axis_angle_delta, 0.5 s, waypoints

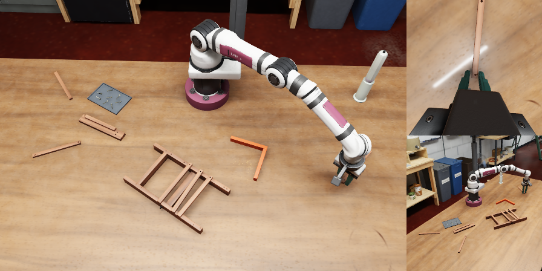R 357 464 15, -8 17 -98, 68 73 7, 20. Camera 903 62 1084, -55 -5 -84, -6 100 -3

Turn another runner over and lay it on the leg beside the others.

position: 0.0 0.0 0.0; rotation: 0.76 -0.65 -0.02 0.5; gripper: 1.4
